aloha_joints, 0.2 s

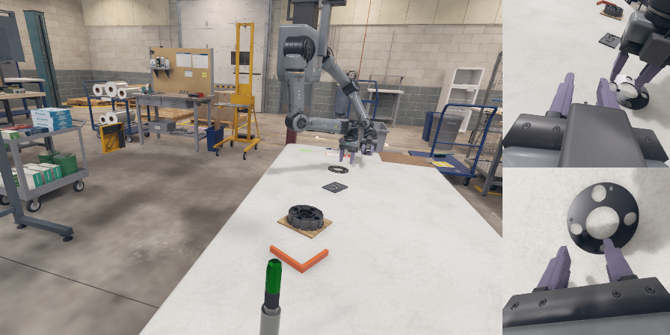R joints 1 -1 -46 89 -5 -90 -27, 310 44 59, 0 0 -100, -98 22 0, 50. L joints 45 44 -101 71 -2 50 36, 409 129 106, 1 -96 -28, -100 -1 0, 37. Torso joints 557. Base. Camera 443 -1577 549, -39 85 -34, 90 43 4
[0.780, 0.769, -1.767, 1.240, -0.039, 0.880, 0.623, 0.39, 0.011, -0.011, -0.805, 1.546, -0.080, -1.568, -0.467, 0.54, 0.557, 0.000, 0.000, 0.000]

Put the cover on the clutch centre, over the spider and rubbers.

[0.780, 0.769, -1.766, 1.240, -0.039, 0.880, 0.623, 0.39, 0.013, -0.009, -0.806, 1.509, -0.080, -1.530, -0.465, 0.22, 0.557, 0.000, 0.000, 0.000]
